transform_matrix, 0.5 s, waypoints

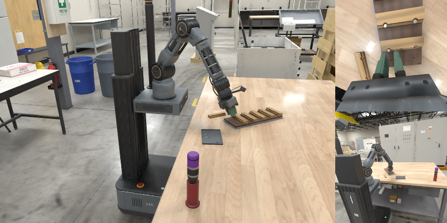R 478 -157 56, 34 24 -91, 63 -77 3, 16. Base. Camera 471 -1516 616, -23 89 -38, 97 24 -3
matrix: 0.695 0.634 0.338 0.478 0.587 -0.773 0.242 -0.157 0.415 0.030 -0.909 0.056; gripper: 0.016
base: 0.000 0.000 0.000

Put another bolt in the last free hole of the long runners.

matrix: 0.269 0.852 0.449 0.465 0.898 -0.390 0.202 -0.218 0.347 0.349 -0.870 0.059; gripper: 0.013
base: 0.000 0.000 0.001
